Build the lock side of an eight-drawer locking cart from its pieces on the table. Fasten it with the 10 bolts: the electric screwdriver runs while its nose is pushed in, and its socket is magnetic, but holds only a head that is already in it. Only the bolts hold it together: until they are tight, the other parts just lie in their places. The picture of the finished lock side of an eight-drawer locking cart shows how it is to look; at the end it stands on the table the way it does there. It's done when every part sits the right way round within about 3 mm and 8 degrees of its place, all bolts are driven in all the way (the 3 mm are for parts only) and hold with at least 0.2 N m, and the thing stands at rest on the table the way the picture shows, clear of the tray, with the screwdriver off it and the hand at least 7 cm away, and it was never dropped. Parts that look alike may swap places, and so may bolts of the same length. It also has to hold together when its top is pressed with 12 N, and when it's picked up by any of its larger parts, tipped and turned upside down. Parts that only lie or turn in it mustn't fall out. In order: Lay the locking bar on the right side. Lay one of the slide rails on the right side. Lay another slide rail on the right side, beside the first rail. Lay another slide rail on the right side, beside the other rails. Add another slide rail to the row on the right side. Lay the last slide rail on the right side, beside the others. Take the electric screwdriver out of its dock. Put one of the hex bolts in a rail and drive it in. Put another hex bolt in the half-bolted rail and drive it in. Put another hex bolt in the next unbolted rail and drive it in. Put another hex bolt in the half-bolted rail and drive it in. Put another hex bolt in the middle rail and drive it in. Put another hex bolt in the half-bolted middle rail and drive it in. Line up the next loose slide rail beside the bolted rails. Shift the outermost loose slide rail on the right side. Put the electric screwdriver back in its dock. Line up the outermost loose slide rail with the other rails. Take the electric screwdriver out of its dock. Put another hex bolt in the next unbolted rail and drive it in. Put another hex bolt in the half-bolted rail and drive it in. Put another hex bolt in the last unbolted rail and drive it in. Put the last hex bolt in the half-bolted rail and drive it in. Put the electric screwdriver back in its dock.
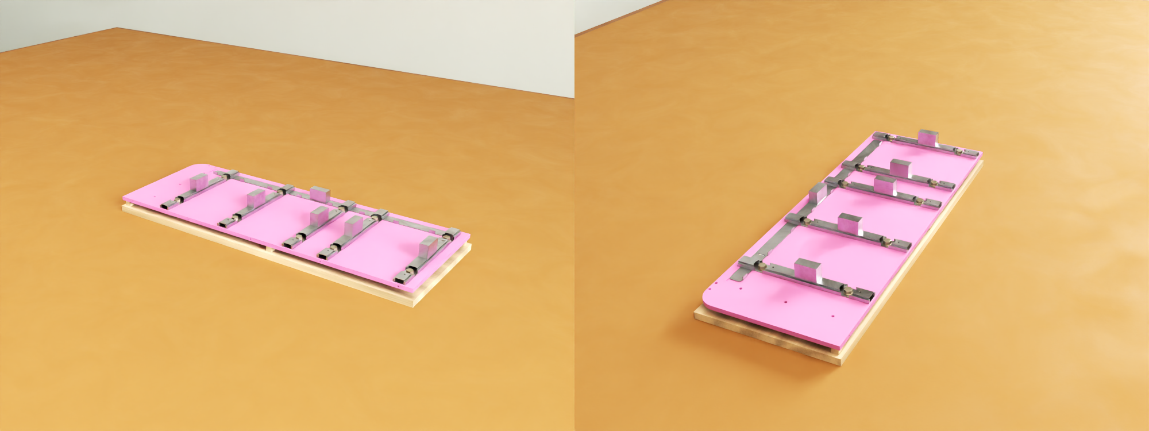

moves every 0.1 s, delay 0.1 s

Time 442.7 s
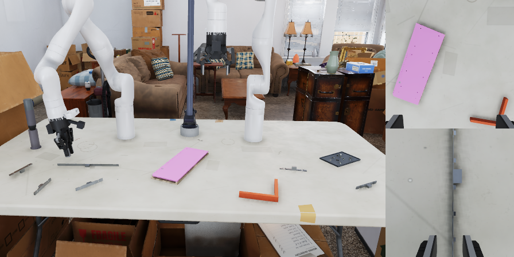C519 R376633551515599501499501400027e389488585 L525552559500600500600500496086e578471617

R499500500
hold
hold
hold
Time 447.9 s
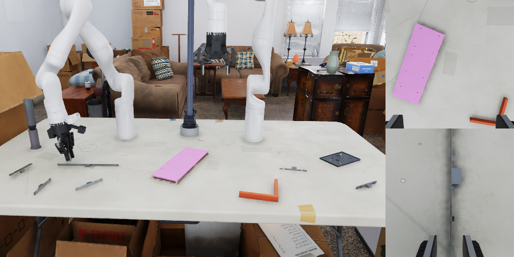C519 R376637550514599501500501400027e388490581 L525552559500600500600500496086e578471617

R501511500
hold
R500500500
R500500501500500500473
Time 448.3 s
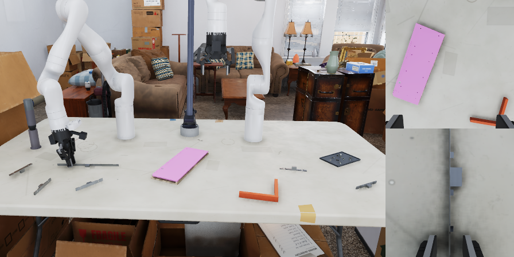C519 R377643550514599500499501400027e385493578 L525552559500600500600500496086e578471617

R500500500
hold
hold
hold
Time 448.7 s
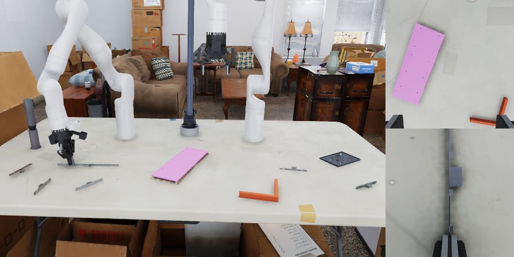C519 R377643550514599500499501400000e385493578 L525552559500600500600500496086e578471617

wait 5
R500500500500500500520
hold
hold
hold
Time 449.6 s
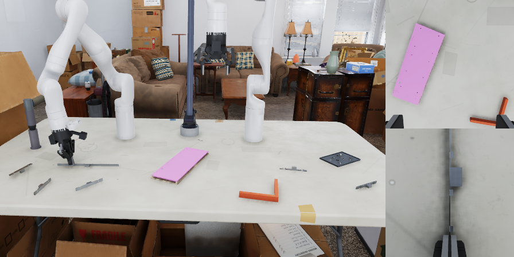C519 R377643550514599501499501400003e385493578 L525552559500600500600500496086e578471617

hold
hold
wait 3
R499494500
R498487500
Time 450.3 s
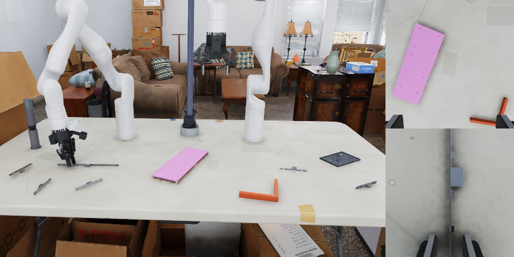C519 R377643550514599501499501400026e385493578 L525552559500600500600500496086e578471617

R497482499
R498482500
R498487500
R499494500
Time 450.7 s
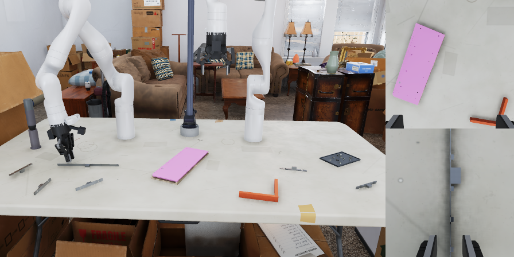C519 R376636550514599500499500400026e388490582 L525552559500600500600500496086e578471617

hold
hold
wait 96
R501504500
R502513500
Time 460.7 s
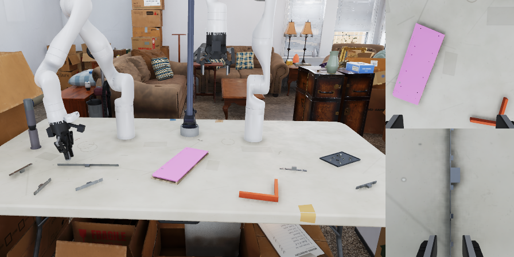C519 R376635550514599501499501400026e388489583 L525552559500600500600500496086e578471617

R503519501
R502518500
R501512500
R501506500
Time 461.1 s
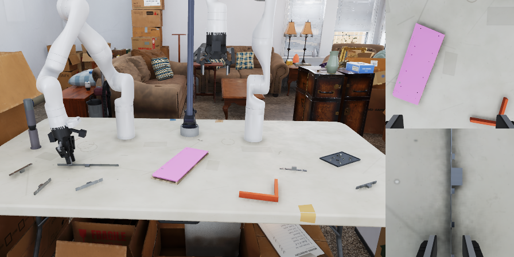C519 R377642550515599501500501400026e385493579 L525552559500600500600500496086e578471617

hold
hold
R500500500500501500474
hold
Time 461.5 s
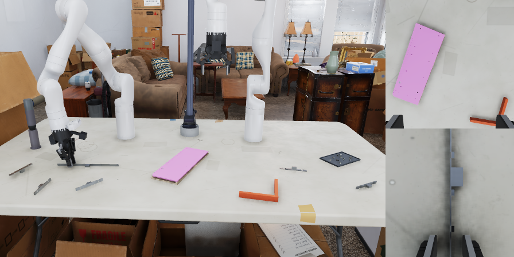C519 R377643550514599501499501400026e385493579 L525552559500600500600500496086e578471617

hold
hold
hold
hold
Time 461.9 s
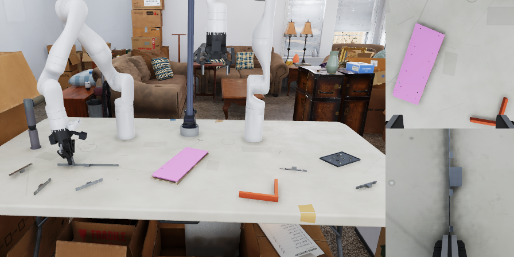C519 R377643550514599500499501400000e385493579 L525552559500600500600500496086e578471617

hold
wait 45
R499494500 L500501499500498501460
R497482499e510490510 L500504498500494502460
R495467498 L501506497500489503460
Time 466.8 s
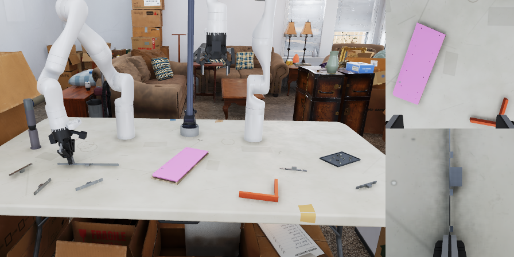C519 R376639550514599500499500400000e386491580 L525552558499600500600501499085e578471617

R494457498 L501508497501485505500
R498453498500497499500 L502509496501483506460
R505452498500491498500 L502510495502482506481
R517458497500486496500 L501509496502482506500
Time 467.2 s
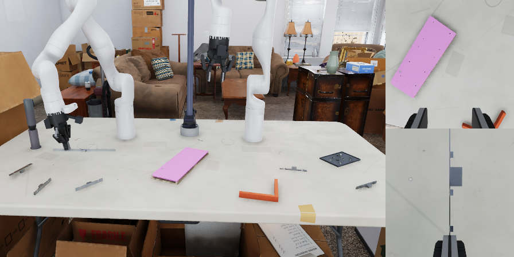C519 R375623549515599500502500400000e391485589 L525556557492600500598507520044e579471618

R531469494499484495500 L501510495502482506500
R543481491499484495500e515494507 L501510497502483506500
R550490489498484495500 L502511496503483506500
R552496488498484495500 L501510495503483506500
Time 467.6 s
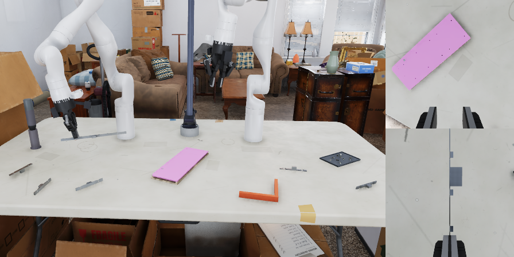C519 R392611546521598502527496404000e399480597 L526561555483599501587515548027e580471620

R551499489498484495500 L500510495504483506500
R551500489497484495500 L501510496504482506500
R549498488496484494500 L501510496504482506500
R549497488496484494500 L502510496505483506500
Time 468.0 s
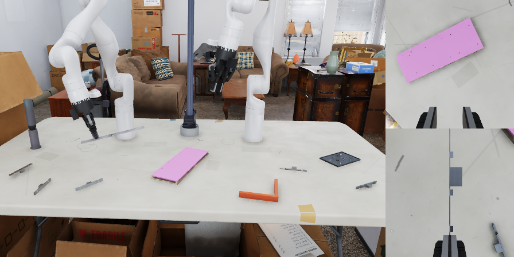C519 R411610542527596504546491411000e401480595 L526565553476597501573517567027e581471620

R551497487496484495500 L502510495505483506500
R553499488496484495500 L502511496505483506500
R553499488496484494500e510506485 L502510496506483506500
R552499488496485494500 L502510495506483506500
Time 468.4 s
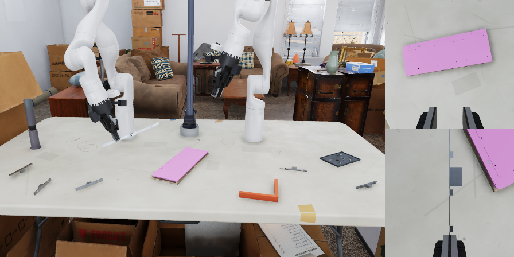C519 R435609536533594506566481427000e405482589 L527569551466594501549516586027e581471620

R551499487496485494500 L501511496507484505500
R550499488495485494500 L501510496507484505500
R549498487494485494500 L501511495507484506500
R550497488494485494500 L501510495507484506500
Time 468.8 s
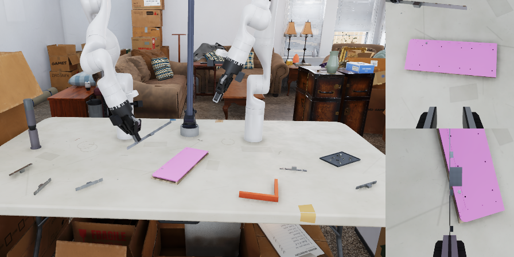C519 R456609531539592508579471445000e408486582 L527574549458591502526510596027e581471617

R550497488494485494500 L501510496508484506500
R551497489494486494500 L501509496508484505500
R552498489494486494500e514513481 L501510496509484505500
R552498489494485493500 L501509496509485506500
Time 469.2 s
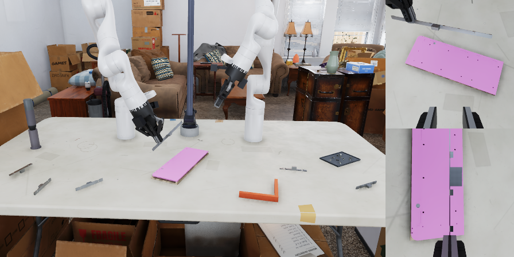C519 R475608527544589510585462463000e411489577 L528578547452588502505501600027e582471614

R552499491494485493500 L501510496509485506500
R550500493493487494500 L502510495509485505500
R549500495493488494500 L502510495510485505500
R541499496494490495500e508514484 L502510495510485506500
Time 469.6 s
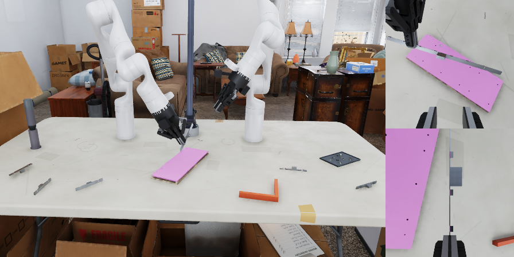C519 R497608524550586512586452486000e417495568 L529582545445583502484486598027e583472609

R531500498496493496500 L501511496511485506500
R520500499497496497500 L501510497511486505500
R510500500499498499500 L500510497511487505500
L500510497511486505500
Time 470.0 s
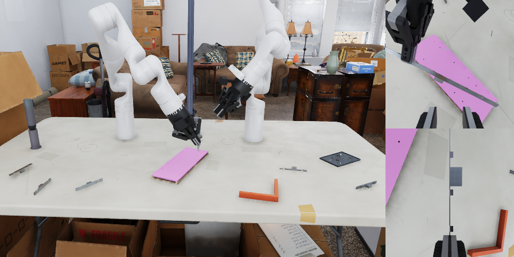C519 R509608523553584512585447497000e421500563 L529586543437578503464467587027e584474601

L501511496512486505500
L501510496512487506500
L500510496512487506500
L499510496512487505500
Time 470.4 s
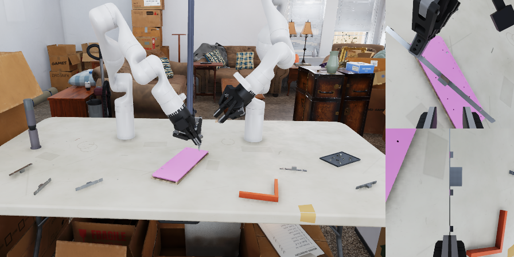C519 R509608523553584512585447497000e421500563 L529591541430572503451449571027e586477594

L499510496513487505500
L498511496513488505500
L498510496513488505500
L497510497514488505500
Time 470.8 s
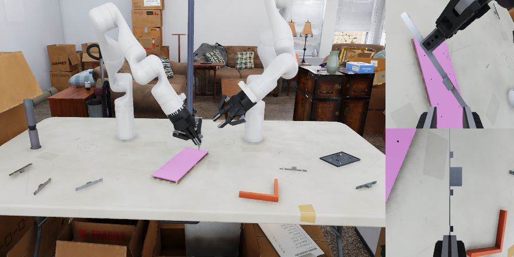C519 R509608523552584512585448497000e421500563 L528595540425567503445436553027e588479588

L497510497514489506500
L495510498514489506500
L494509498514489505500
L492508500514490505500
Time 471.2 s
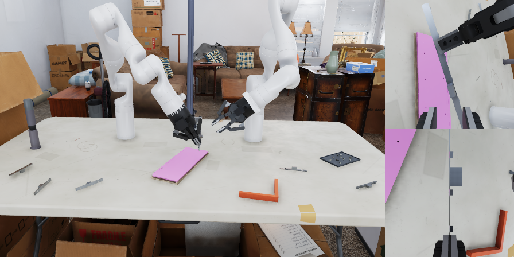C519 R508608523552584512585448497000e421500563 L527599539420560503444423529027e590484579

L491507500514490505500
L490506500513491504500
L488506501509494503500
L489505502505497502500
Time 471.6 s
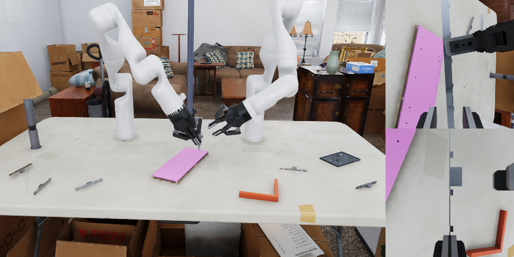C519 R509608523552584512585448497000e421500563 L523603539415553503447415504027e591489571

hold
L499501500
hold
hold
hold
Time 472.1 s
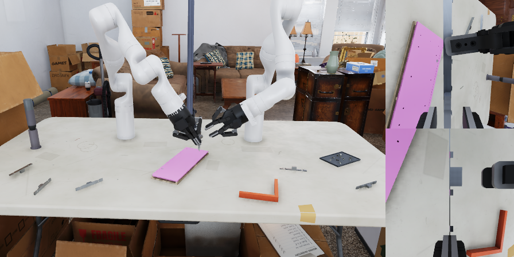C519 R508608523552584512585448497000e421500563 L521603539415553503447415502027e591490570

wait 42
L497504500500500501500
L492508500500501501500
L489510501501501502500
L487508500
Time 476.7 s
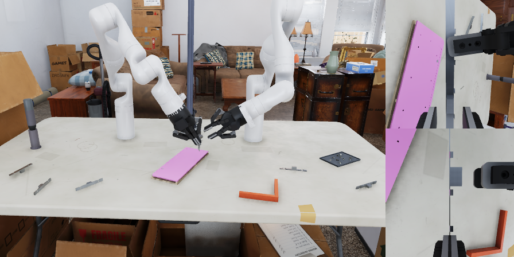C519 R509608523552584512585448497000e421500563 L518606539414551504449414502027e590492566

L489508501500500501500
L490505502
L495503501
hold
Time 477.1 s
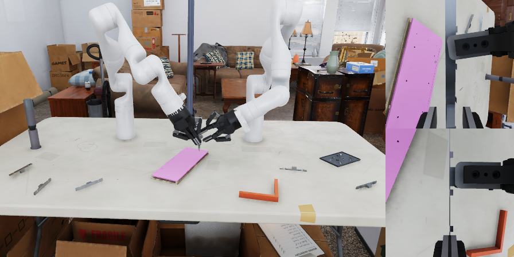C519 R509608523552584512585448497000e421500563 L515608539414550505450414503027e590494564

hold
L500499500500500500474
hold
hold
hold
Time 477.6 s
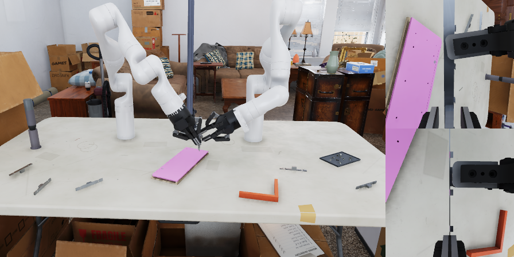C519 R508608523553584512585447497000e421500563 L514608539414550505450414502008e589494564

L500500500
hold
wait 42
R500500500500500500514
R500500500500500500513
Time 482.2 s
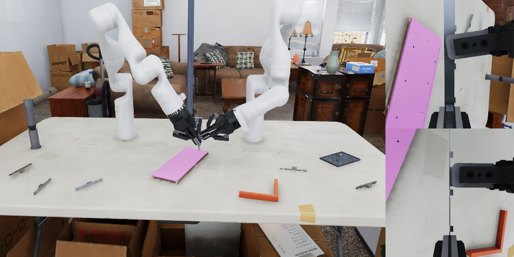C519 R508608523552584512585448497000e421500563 L514608539414550505450414502007e589494564

hold
hold
hold
hold
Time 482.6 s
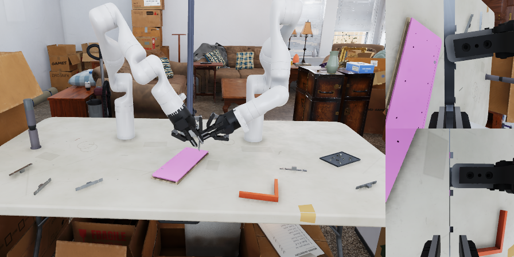C519 R509608523552584512585448497019e421500563 L514608539414550504450414502007e589494564

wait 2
R499498500
R494491499
R487482496500500500507
R473481493502503502500
R462486491504506505500
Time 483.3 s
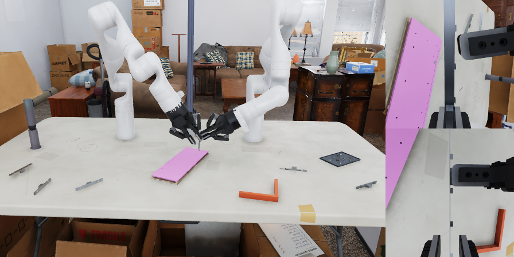C519 R506604522552584512585448497023e419499565 L514608539414550505450414502007e589494564

R454494490504507506500 L501498499501499499500
R452501491504507507500 L500497498503498498500
R450507491505508507500 L496498498507495496500
R451508490505508507500e492499502 L491502499512493494500
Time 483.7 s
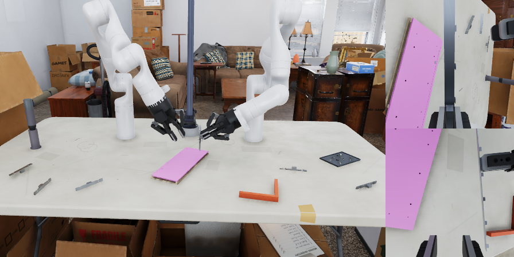C519 R485601518546588512589456484026e412495569 L514608539415552504448415498007e588493565

R450510490504508507500 L488504499514491493500
R451509491504508507500 L487504498514490492500
R452509492504509507500 L487504498513489492500
R453510492503509507500 L488504499513489492500
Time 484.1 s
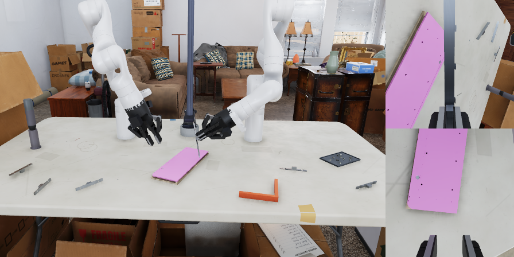C519 R465605514539592512589466471026e408495569 L509609538419559505442423474007e580490569

R452511491503509508500 L489504499513489492500
R451510490503508508500 L489504499513489492500
R452509490503508507500 L488505498512488492500
R452508491502509507500e495504497 L488505498512488492500e474496510
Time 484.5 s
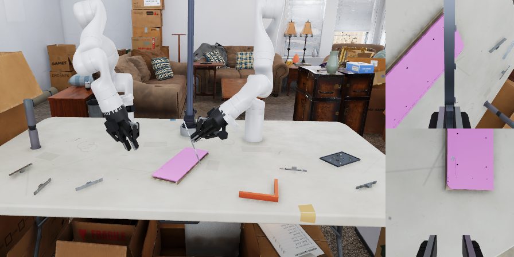C519 R445609510530595512588477458026e404497568 L505611538426567504440437451007e572488572

R451508491502509507500 L488505498511488493500e468497512
R451508490502509507500 L489504498511487493500e468498513
R450510490502509507500 L488504500511487493500e469499513
R453510492502509507500 L488504500511488492500e470499514
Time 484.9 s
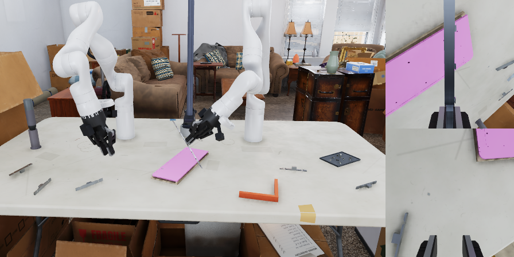C519 R427612506523597511584486448026e402498567 L500613537431573503445451433007e562488575

R456515492501508507500 L488504500510488492500e470501514
R458521494501508507500 L488505499510487493500e471502514
R467530495501509507500 L488505501509486493500e471503514
R480535496501508507500 L489505501509486493500e471503515
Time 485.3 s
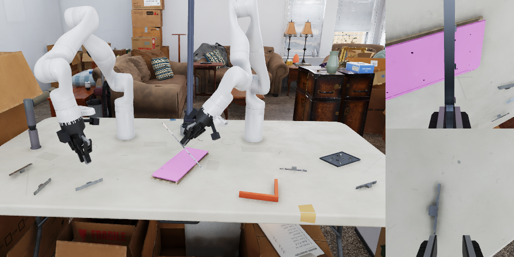C519 R407618503515598511578495437026e399502563 L495615537439579503454468417007e550488581

R491536498501505505500 L489504502509486493500e471504516
R498530499 L489505502509486493500e470506516
R500519499499501501500 L488504503508486493500e470506518
L489505505508486493500e470507520
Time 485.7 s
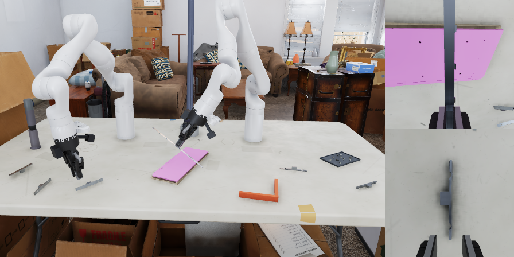C519 R402632502510599511572501431026e399509557 L490616538446584503471484406007e538489587

L490505506508485493500e470508521
L491505507508485492500e470510522
L491505508507485492500e470511523
L492505509507484493500e471512524
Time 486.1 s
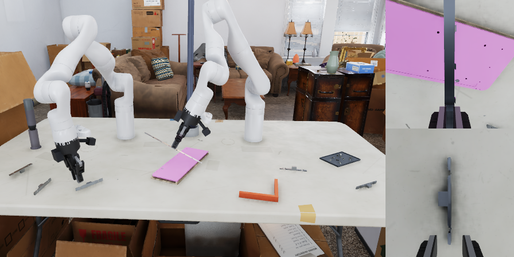C519 R402634502510599511572500431026e399509557 L486619541456590502493499400007e522494598

L494505511507484493500
L495504512506484493500e482508521
L497504512505484493500
L499504513505483493500
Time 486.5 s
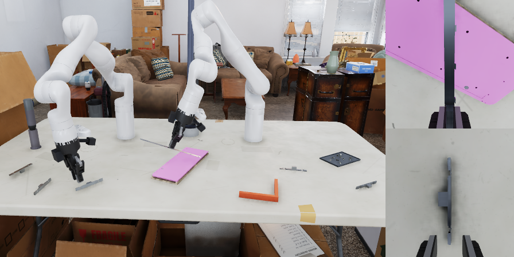C519 R402634502510599511572500431026e399509557 L483620546465594502518508402007e514498607

L501503512505483493500
L500503512505484493500
L500504512505484493500
L500504512504483493500
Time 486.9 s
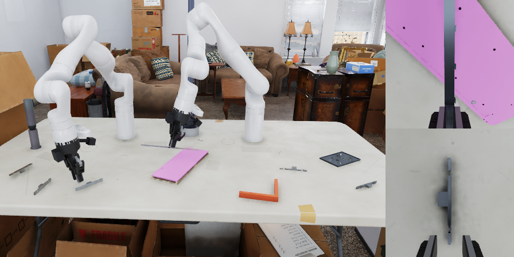C519 R402634502510599511572500431026e399509557 L483622551474597501542512410007e509500615

L500505512503483493500
L500506511503483493500e484514520
L500508510503483493500
L500508509502483493500e482519517
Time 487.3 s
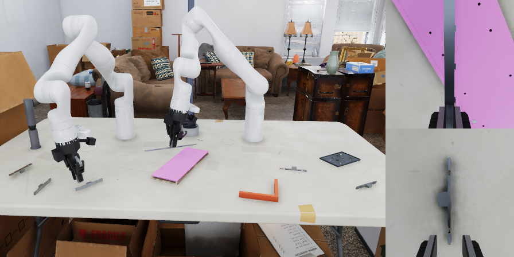C519 R402634502510599511572500431026e399509557 L483624555483598501562511422007e504504621

L501510508502483493500e481522518
L501511507501483494500
L500513505501483494500
L500513503501483494500
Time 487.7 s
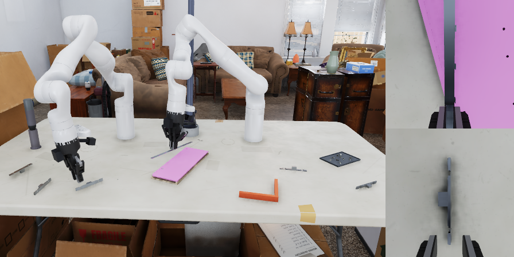C519 R402634502510599511572500431026e399509557 L483627559492600500580506441007e497512628

L500515501501487495500
L500517499500492497500
L500515499
hold
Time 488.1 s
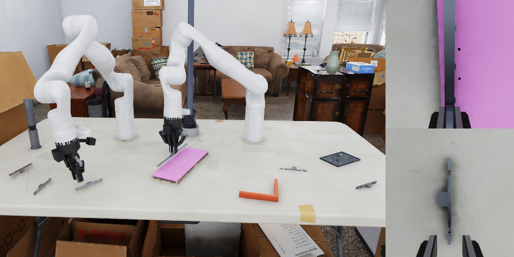C519 R402634502510599511572500431026e399509557 L483635559500600500591500458007e490521629

L500501500
hold
hold
hold
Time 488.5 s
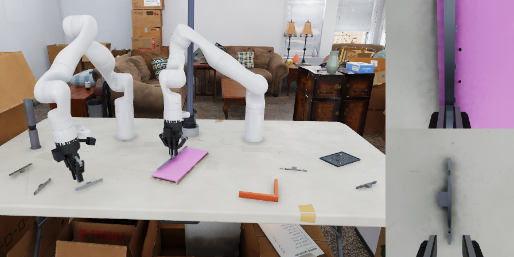C519 R402634502510599511572500431026e399509557 L483636559500600500591501458007e490521629

hold
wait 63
L500502499498499496500
L500507498496499491500
L499509499496500491500
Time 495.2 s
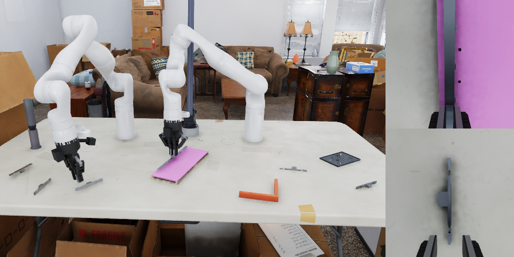C519 R402634502510599511572500431026e399509557 L483636559503600499591497459007e488525631

L500507499
L501504499
L501504500
hold
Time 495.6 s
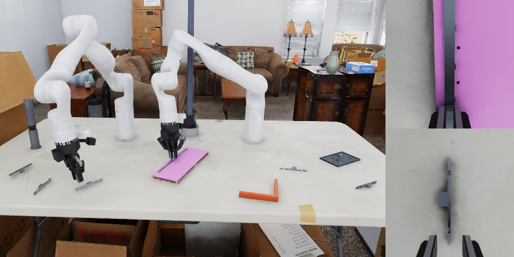C519 R402634502510599511572500431026e399509557 L483639558509599495590490458007e487527633

hold
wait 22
L500502502
L499502503
L498502503
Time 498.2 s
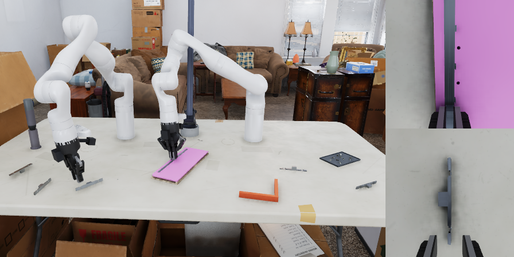C519 R402634502510599511572500431026e399509557 L483639559509599495591490459007e487527633

L498502502502500501500
L499502501503500504500
L501502501503500506500
L501502500504500507500
